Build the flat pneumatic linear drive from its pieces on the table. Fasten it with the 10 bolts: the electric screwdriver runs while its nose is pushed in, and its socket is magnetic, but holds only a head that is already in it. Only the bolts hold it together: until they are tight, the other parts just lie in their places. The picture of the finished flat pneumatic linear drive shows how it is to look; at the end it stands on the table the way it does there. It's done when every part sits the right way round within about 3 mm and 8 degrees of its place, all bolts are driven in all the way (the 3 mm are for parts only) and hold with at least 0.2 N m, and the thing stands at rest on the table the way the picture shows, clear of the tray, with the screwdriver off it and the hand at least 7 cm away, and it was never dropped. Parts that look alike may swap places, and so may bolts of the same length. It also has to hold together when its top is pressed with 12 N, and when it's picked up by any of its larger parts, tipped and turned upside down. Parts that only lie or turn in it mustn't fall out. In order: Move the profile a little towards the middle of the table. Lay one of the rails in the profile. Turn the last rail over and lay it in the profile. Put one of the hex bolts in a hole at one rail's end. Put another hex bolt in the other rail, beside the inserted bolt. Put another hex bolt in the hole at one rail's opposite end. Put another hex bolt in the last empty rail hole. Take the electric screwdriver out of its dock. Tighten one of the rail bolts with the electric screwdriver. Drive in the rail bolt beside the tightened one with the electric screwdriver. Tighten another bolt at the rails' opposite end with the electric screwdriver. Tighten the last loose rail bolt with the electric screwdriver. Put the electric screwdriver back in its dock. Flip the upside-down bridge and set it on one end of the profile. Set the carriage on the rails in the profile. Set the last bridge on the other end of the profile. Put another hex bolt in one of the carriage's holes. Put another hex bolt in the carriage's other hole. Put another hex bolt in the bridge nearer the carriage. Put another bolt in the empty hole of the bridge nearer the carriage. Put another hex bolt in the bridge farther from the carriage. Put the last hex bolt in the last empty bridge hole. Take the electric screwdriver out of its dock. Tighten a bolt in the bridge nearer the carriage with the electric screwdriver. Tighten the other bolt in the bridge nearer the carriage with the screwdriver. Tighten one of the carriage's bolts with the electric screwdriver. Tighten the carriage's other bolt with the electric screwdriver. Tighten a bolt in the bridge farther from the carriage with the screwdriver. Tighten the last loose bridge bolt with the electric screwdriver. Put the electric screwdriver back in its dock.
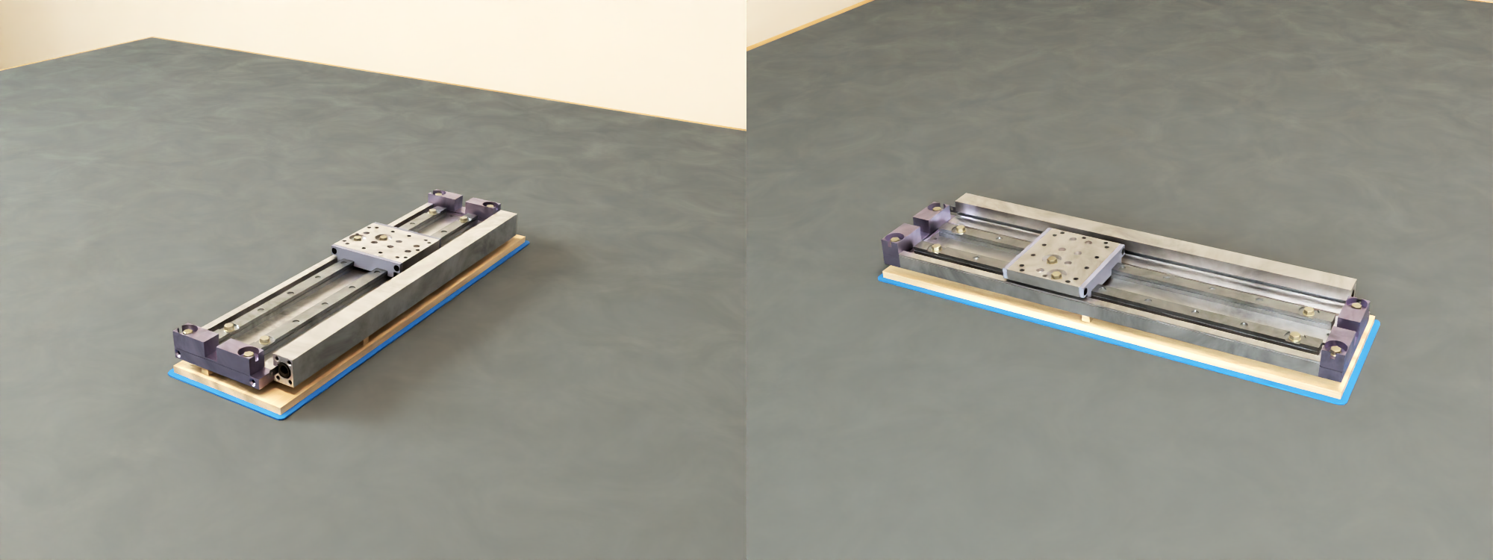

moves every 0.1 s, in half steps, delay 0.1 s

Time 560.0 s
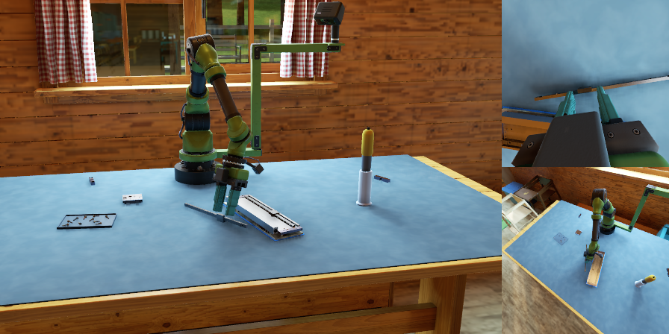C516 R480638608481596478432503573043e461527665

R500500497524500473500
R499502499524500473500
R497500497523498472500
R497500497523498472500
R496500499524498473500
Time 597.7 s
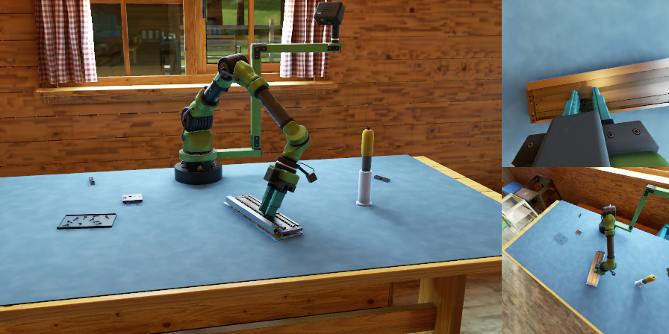C516 R511637604461590479452500588026e487541660

hold
hold
hold
hold
hold
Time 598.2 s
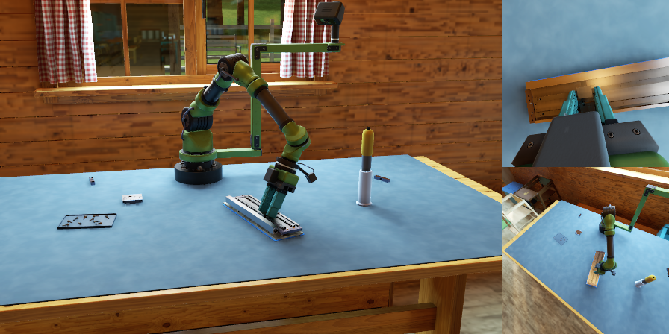C516 R511638605462590479452500588034e487541660

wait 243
R500500500500500500466
hold
hold
hold
hold
hold
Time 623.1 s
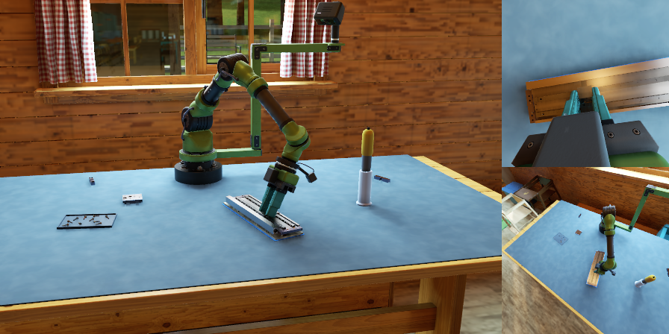C516 R511638604462590479453500588026e487541660

hold
hold
hold
hold
hold
hold
hold
hold
hold
hold
hold
hold
hold
hold
hold
hold
hold
hold
hold
hold
hold
hold
hold
hold
hold
hold
hold
hold
hold
hold
hold
hold
hold
hold
hold
hold
hold
hold
hold
hold
hold
hold
hold
hold
hold
hold
hold
hold
hold
hold
hold
hold
hold
hold
hold
hold
hold
hold
hold
hold
hold
hold
hold
hold
hold
hold
hold
hold
hold
hold
hold
hold
hold
hold
hold
hold
hold
hold
hold
hold
hold
hold
hold
R500500500500502500500
hold
R501502501
hold
hold
hold
R500502500
R500502500499502499500
hold
hold
hold
hold
hold
hold
hold
hold
hold
hold
hold
hold
hold
hold
hold
hold
hold
hold
hold
hold
hold
hold
hold
hold
hold
hold
hold
hold
hold
hold
hold
hold
hold
hold
hold
hold
hold
hold
hold
hold
hold
hold
hold
hold
hold
hold
hold
hold
hold
hold
hold
hold
hold
hold
hold
hold
hold
hold
hold
hold
hold
hold
hold
hold
hold
hold
hold
hold
hold
hold
hold
hold
hold
hold
hold
hold
hold
hold
hold
hold
hold
hold
R501502501500502500500
R501500501
R501500501501502501500
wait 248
R500500500
R500500500500500500514
R500500500500500500508
hold
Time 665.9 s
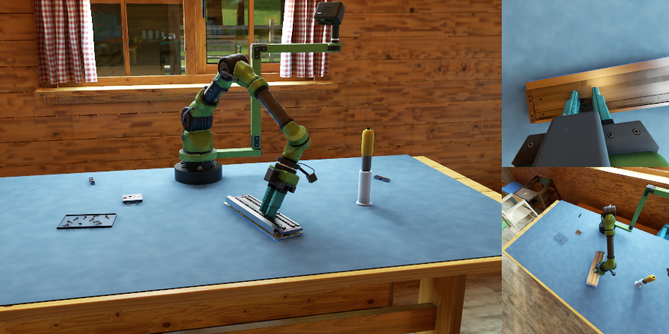C516 R511638604461590479453500588026e487541660

hold
hold
hold
R497500500
R496500499501500499500
R494498497
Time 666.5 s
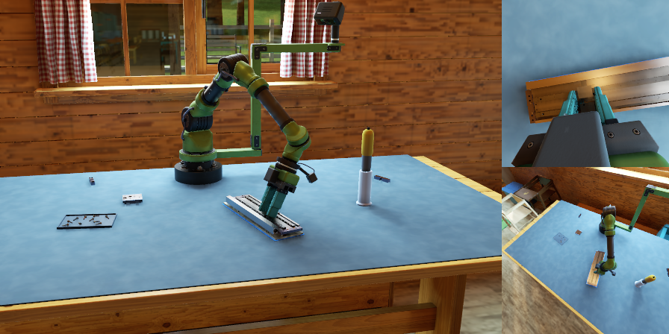C516 R511638605461590479453500588034e487541660

R493496496503498497500
hold
R499498499
hold
R499500499500500500466
hold
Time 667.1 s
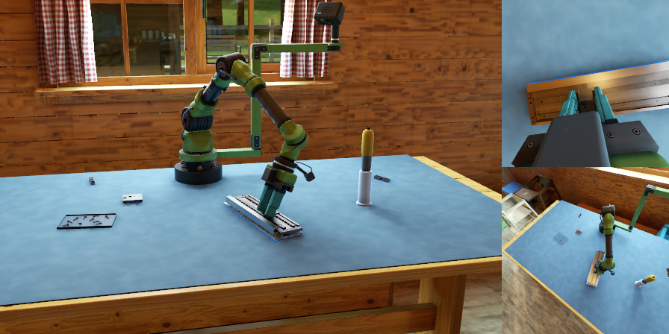C516 R510637604463591481452499588034e485541660

hold
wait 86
R501500501
hold
R501498501
R501498501500502500500
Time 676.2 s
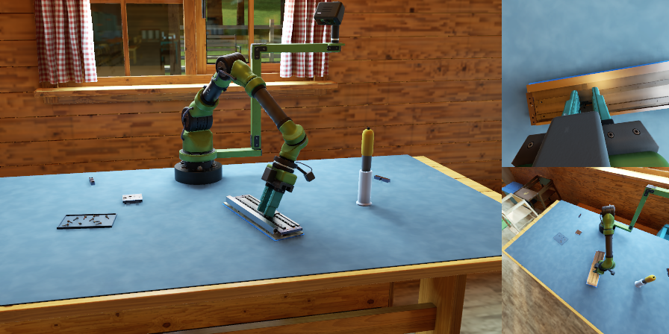C516 R510637604463591481452499588026e486541660

hold
R500500500
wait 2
R500502500
R500502500499500499500
hold
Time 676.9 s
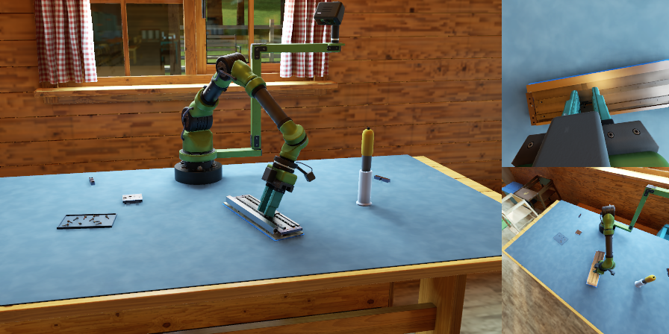C516 R510637604463591481453500588026e486541660

R499502501
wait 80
R501502501500500500514
R501502501500500500508
hold
hold
hold
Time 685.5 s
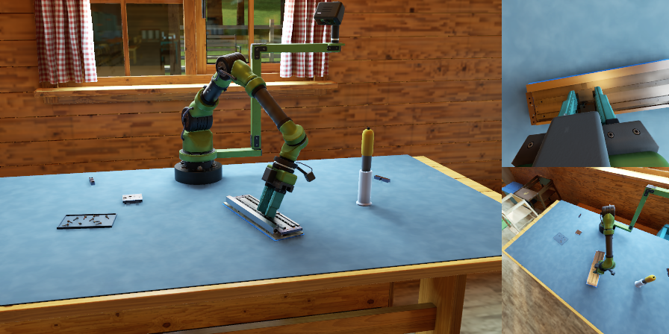C516 R510638604463591480453500588040e486540660

hold
hold
hold
R499500499500500500504
hold
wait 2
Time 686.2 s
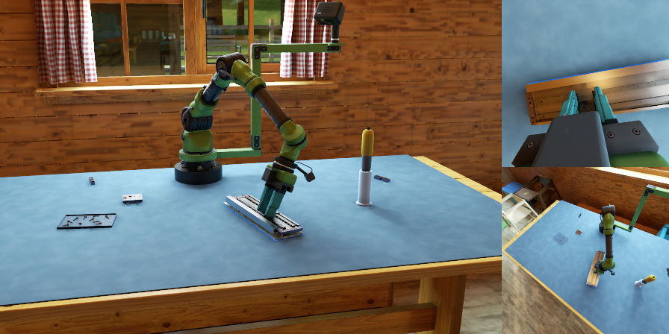C516 R510638604463591481453500588034e486540660

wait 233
R499498501
R489484503
R473468501500502497496
R443464502502504493500
R418470505502504490500
R405474506502504490506e429456522
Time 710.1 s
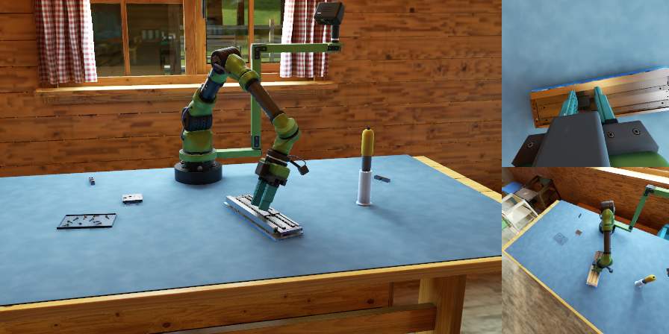C516 R503632604465592481454501589034e480535662

R402478506502504490514
R401484504502504487500
R401488504502506487495
R402490503502506490500
R407492502502504490500
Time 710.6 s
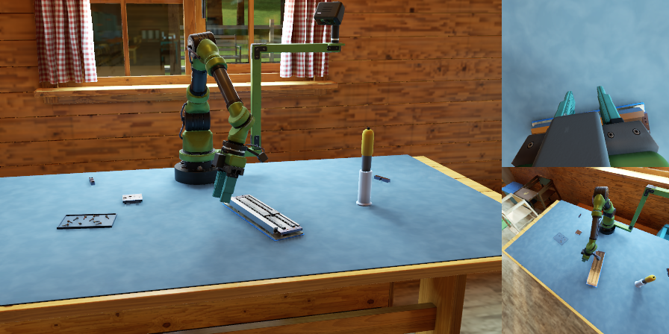C516 R476627605475595484458505591044e462525669

R407496502502504490500
R405498500500504489500
R404504499500504489500
R402508500500506489500
R402510497500506489500
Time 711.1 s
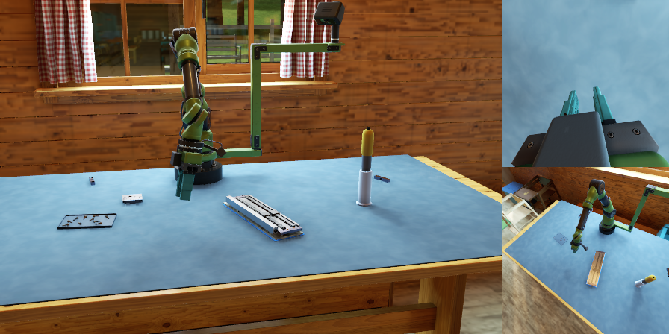C516 R450626604485598485462508592030e449522673

R402510494500504489500e441514496
R403512492500504489500
R403516492500504489500
R405520494500504492500
R408520497500504492500
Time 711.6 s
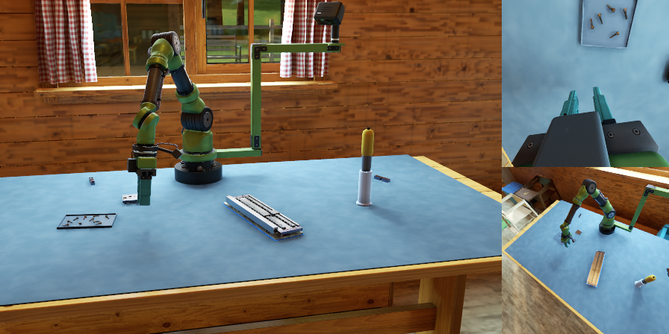C516 R425629602494599486467511594030e434526671

R411518497499502490500
R418518496499502490500
R441522496500502494500
R465522498500502497500
R483514500
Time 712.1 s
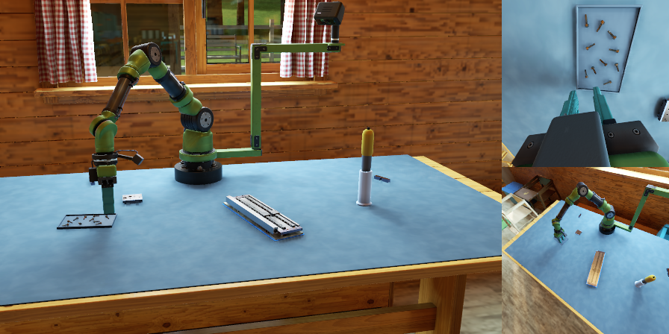C516 R401635600503599487471513595030e420534669

hold
hold
hold
hold
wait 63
R500502500506498500480
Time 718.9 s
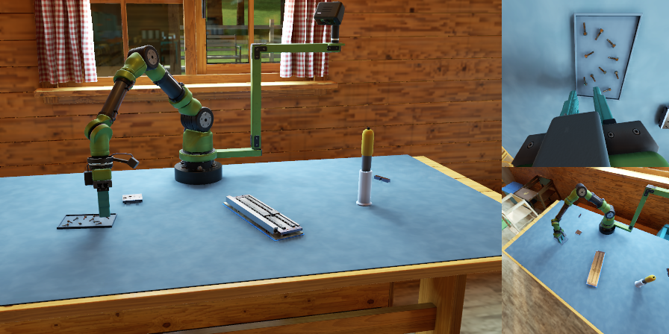C516 R398637600503599487471514595030e418536668

R499506499518496505500
R497512500525494509500
R500518500524492507500
R500518500518494505500
R500516500
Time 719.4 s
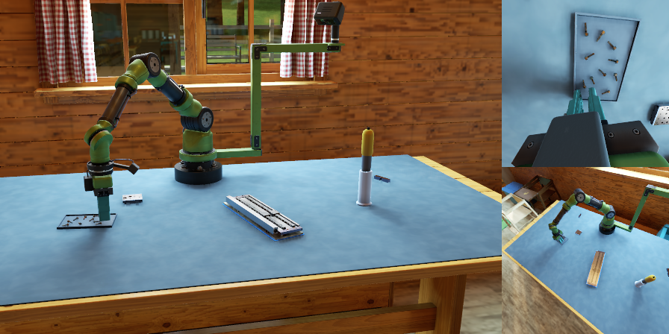C516 R398640600498600504466496594010e421540661

R499514499
R499512499
R500510500
R500506500
R499504501
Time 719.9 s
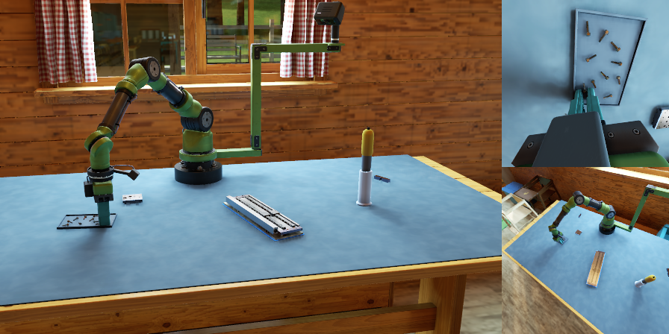C516 R398643600498600506466494594010e421543658

R499504501501500501490
hold
R499504501500500500500
hold
hold
hold
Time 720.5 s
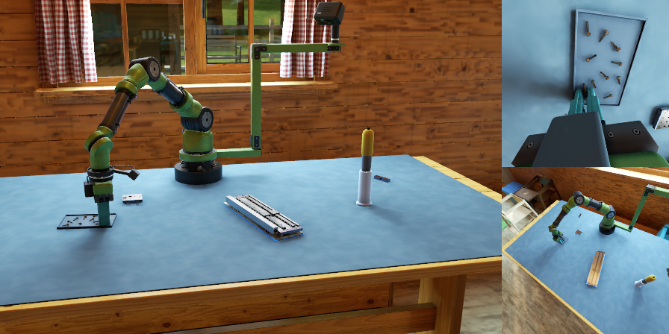C516 R398643600498600506466494594010e421543658

hold
hold
R500504503
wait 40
R507492502501500499500
R520474500503500494500
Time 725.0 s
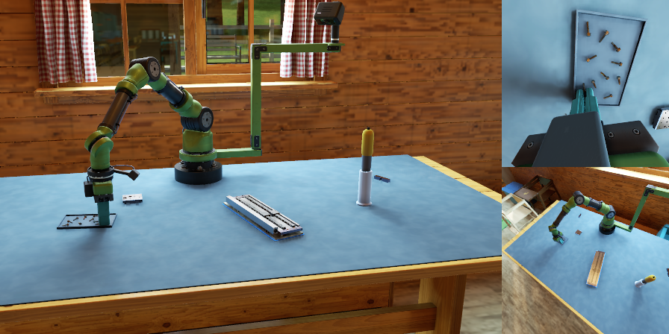C516 R398643600497600506466494594006e421543658

R548460501503502486500
R579460504505502476500
R596468504506502469500
R600472500508502468500
R602474499509502466500
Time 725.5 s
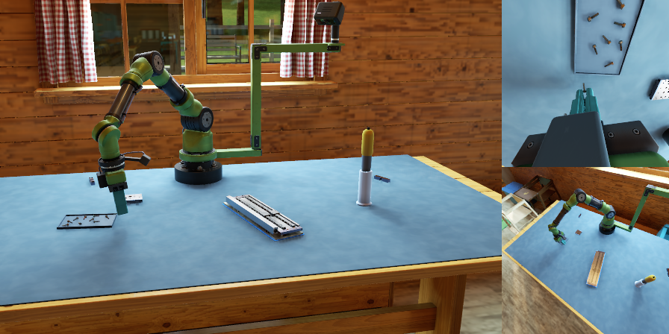C516 R414634601513599510466495594006e423539661

R606476500508502465500e496504499
R608478499508502465500
R606476494508502465500
R606476492508502465500
R605482490506502466500
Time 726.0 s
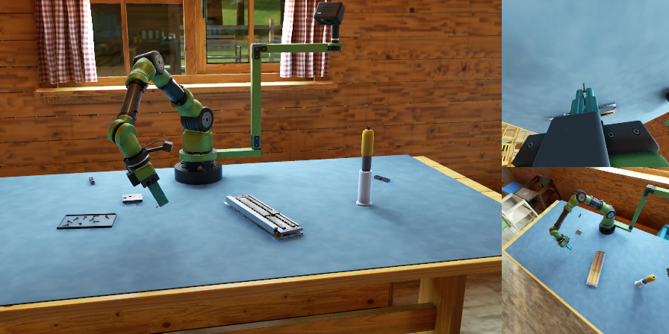C516 R440628601541590517467498594006e424540659

R608486490506502466500
R609488489508502468500
R606492489508502468500e499532473
R605496487506500466500
R601500483505500468500
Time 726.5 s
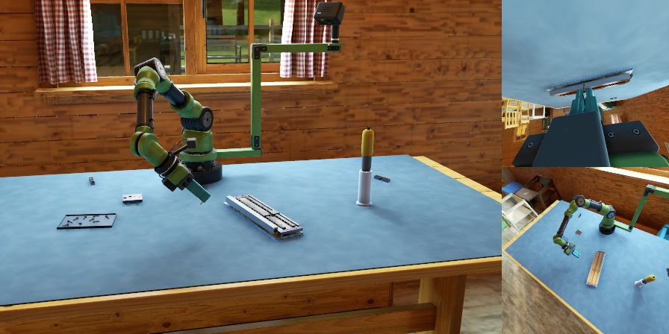C516 R473624599569569523468501595006e425546653

R598502480505502468500
R599504479506502469500
R601508475506500469500
R602508473506500469500
R599508473505500470500
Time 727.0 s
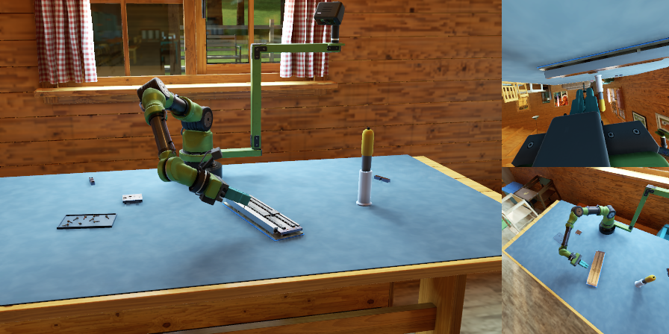C516 R501625595586543527468504595006e430561643

R594508473503500472500
R585512473505502473500
R565518478505502479500
R541524488502500487500
R520520495500500494500
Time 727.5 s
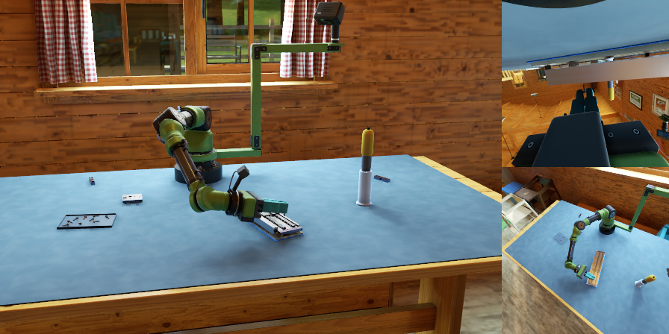C516 R525628589594519529469506595006e442581635

R507510499
hold
hold
hold
hold
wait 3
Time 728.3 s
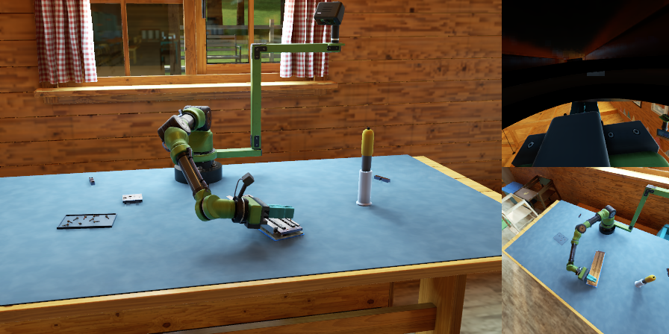C516 R527630588594516529470507595006e444585634

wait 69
R500502500
R500504500499500501500
R500506500
R497508500
R497508500
R500508500
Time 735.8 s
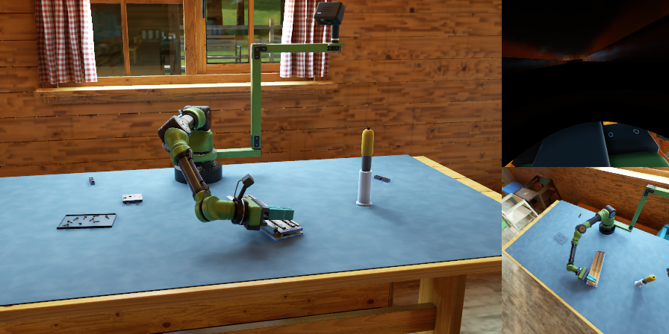C516 R527631588594517529470507595006e444585634

R501506501
R501506501
R500508500
R500510500
hold
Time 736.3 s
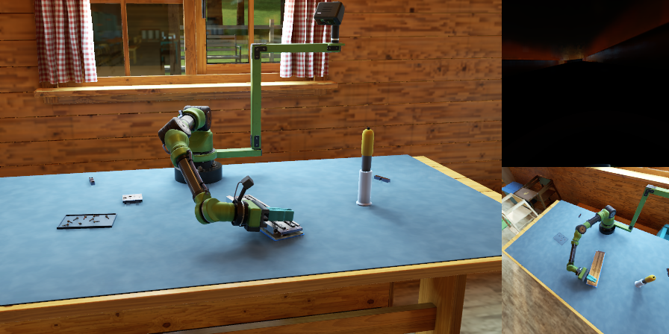C516 R527632588594516529470507595006e445586634

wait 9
R501508501
hold
hold
R501506501499500501500
hold
R500506503e493504501
hold
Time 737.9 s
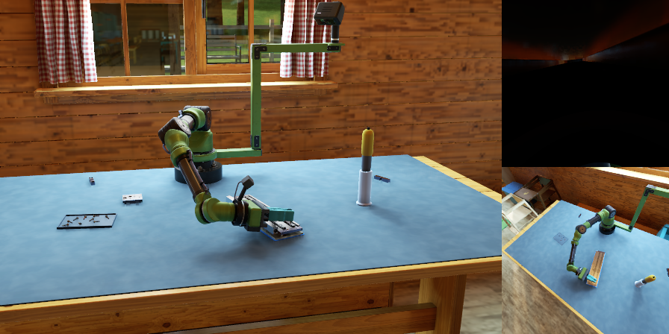C516 R527632588594516529470508595006e445586634

R499506501
hold
R499506499
hold
hold
R499504499
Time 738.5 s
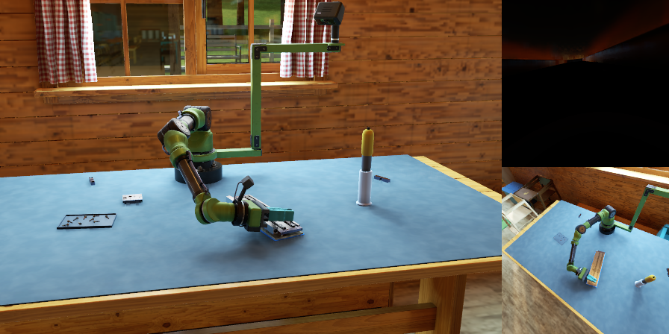C516 R527632588594516529469507595006e444587634

R499504496
hold
R500504500
R501504501
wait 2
R501506501
R503506503
hold
R501506504
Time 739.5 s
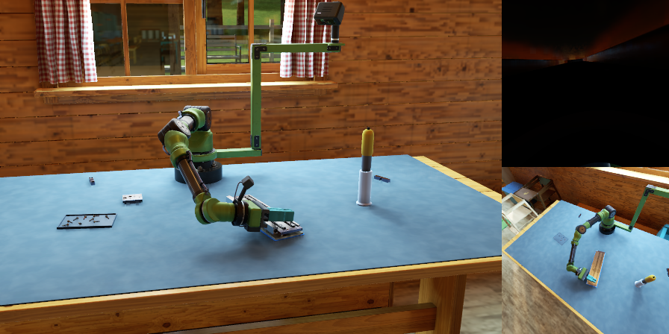C516 R527632588594516529470508595006e444587634

R499506504
hold
R497504503
hold
hold
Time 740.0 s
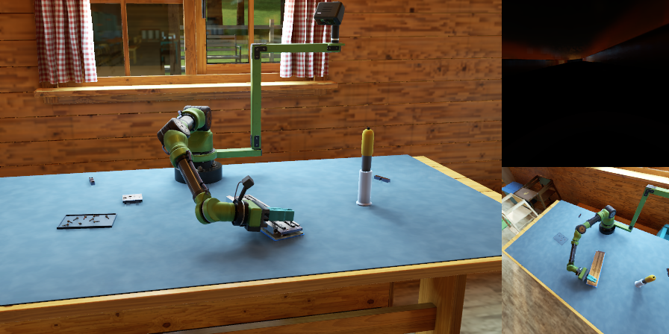C516 R528632588594516529470508595006e444587634

R499506499
hold
R499508499
hold
R500508500
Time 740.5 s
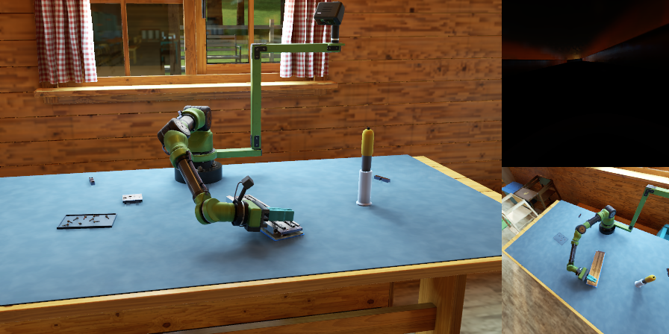C516 R527632588594516529469507595006e444587634

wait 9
R503506500
R501506499
R501506499
hold
hold
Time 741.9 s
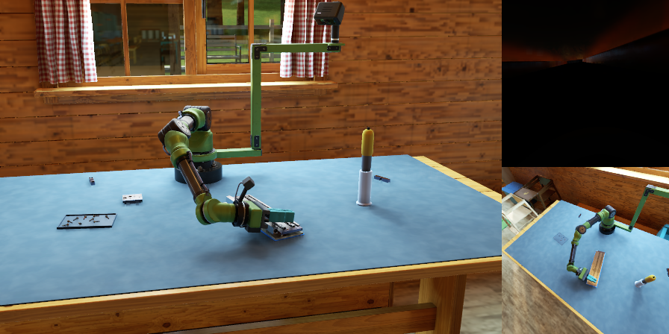C516 R528633588594517529469507595006e444587634

R499500499
hold
R497500497
hold
R496500499
hold
R494500497
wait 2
R494500500
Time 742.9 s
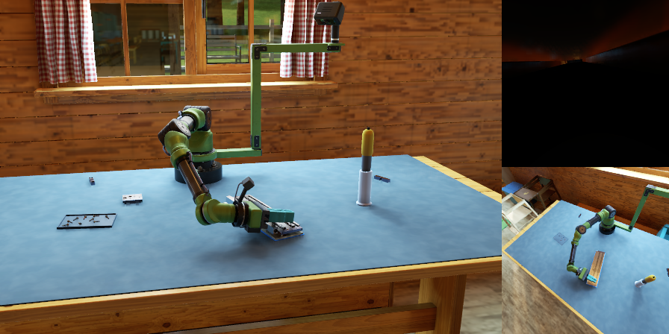C516 R528633588594516529469507595006e444588634

hold
R493500501
R494500503
hold
R497500503
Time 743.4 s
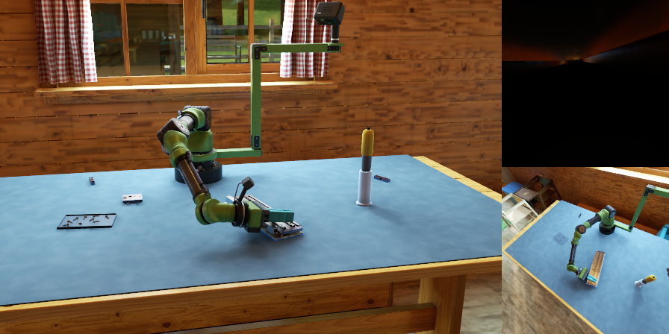C516 R528633588594516528470508595006e444587634

hold
R499500504
R500500503
R501500501
R501500499
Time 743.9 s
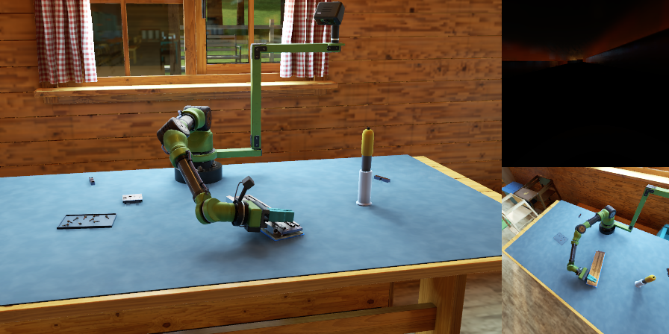C516 R528633588594517528470508595006e444587634

hold
hold
R500500497
hold
R500500497
R499500496
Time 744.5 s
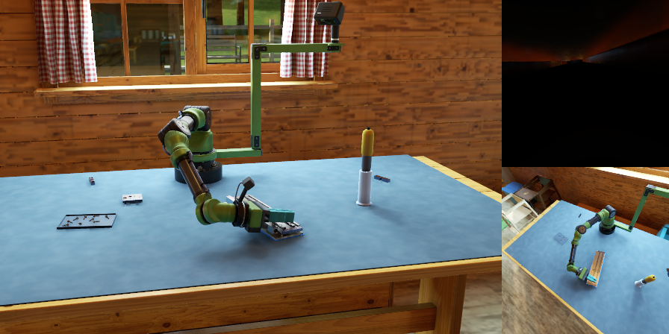C516 R528633588594517529469507595006e444587634

hold
hold
R497502494
hold
R496500496
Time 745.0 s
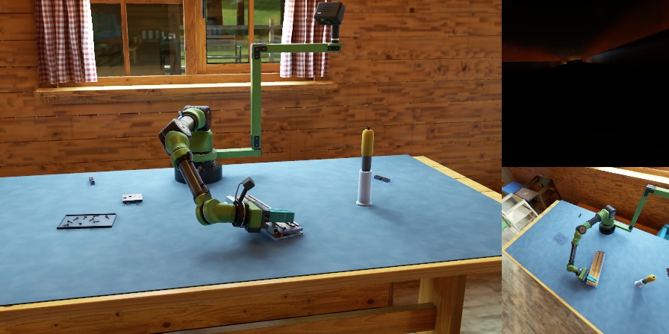C516 R528633588594516530469507595006e445588634

hold
R494500497
hold
R494498500
hold
R496500501
R496500501
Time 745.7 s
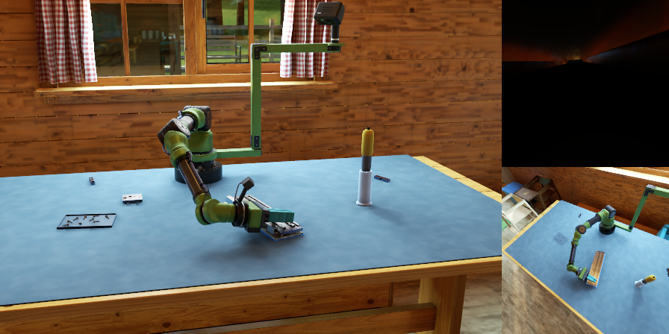C516 R528633588594516529470508595006e444587634

R497500503
hold
R500498503
hold
R497500500
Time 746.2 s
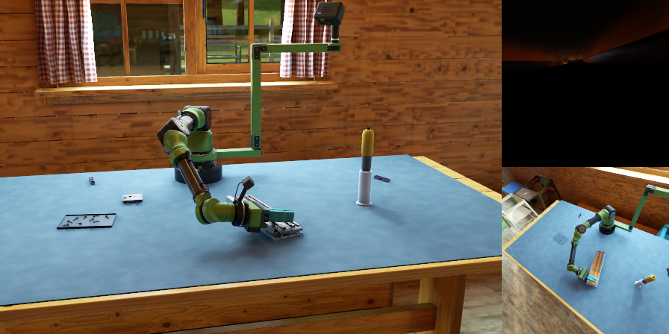C516 R528633588594517528470508595006e444587634

R497500497
R497502497
hold
R497502500
hold
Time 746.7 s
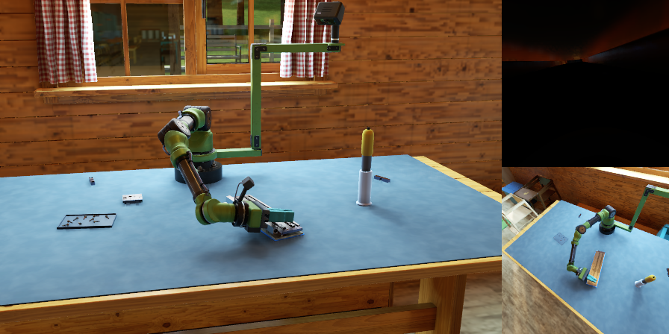C516 R528633588594516529469507595006e444587634

hold
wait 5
R499500499500500500515
R499500499500500500508
hold
hold
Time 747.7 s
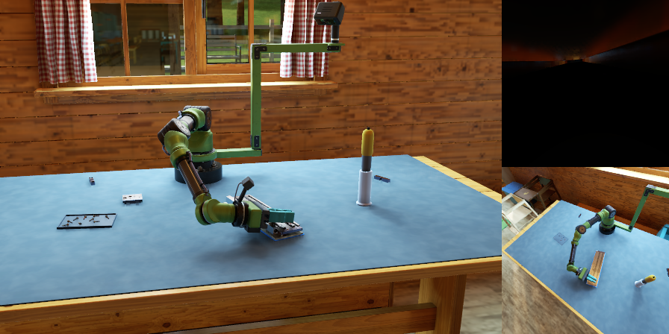C516 R527633588594516529470508595017e444587634

hold
R500500500
hold
hold
hold
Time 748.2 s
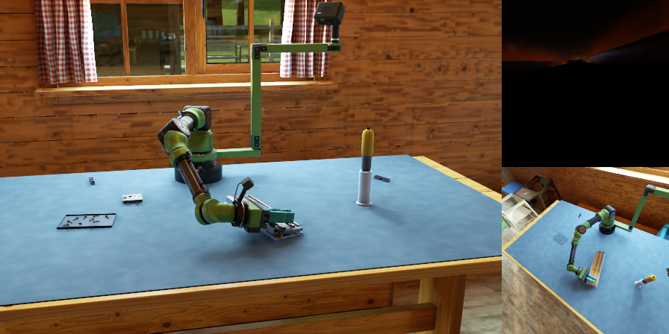C516 R527633588594516529470508595014e444587634

hold
hold
hold
hold
hold
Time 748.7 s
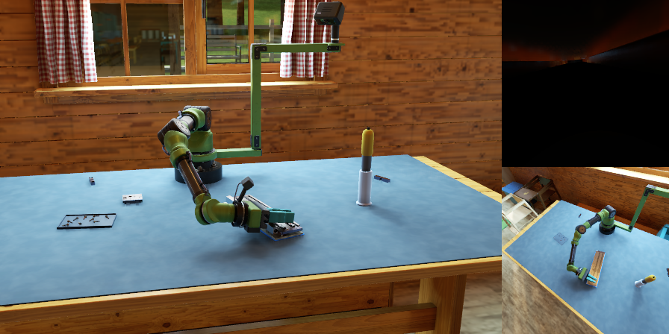C516 R527633588594516529470508595014e444587634

hold
hold
hold
hold
hold
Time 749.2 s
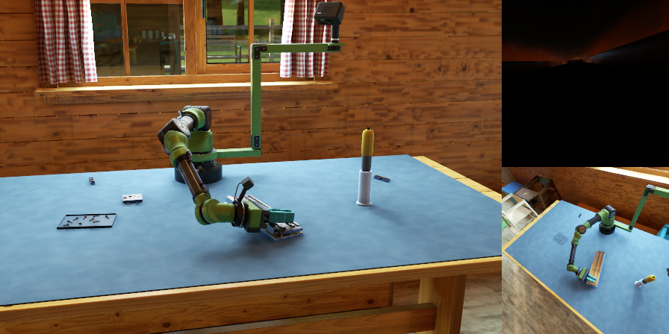C516 R527633588594516529470508595014e444587634

hold
hold
hold
hold
hold
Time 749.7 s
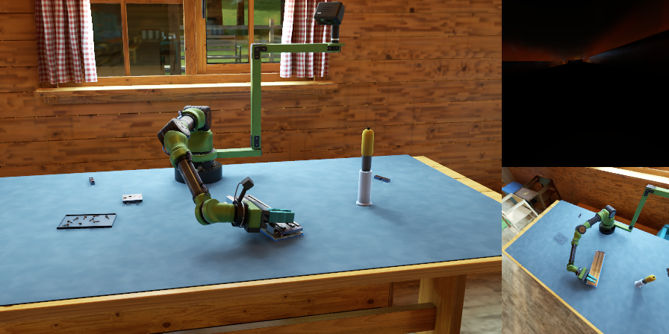C516 R527633588594516529470508595014e444587634

hold
hold
hold
hold
hold
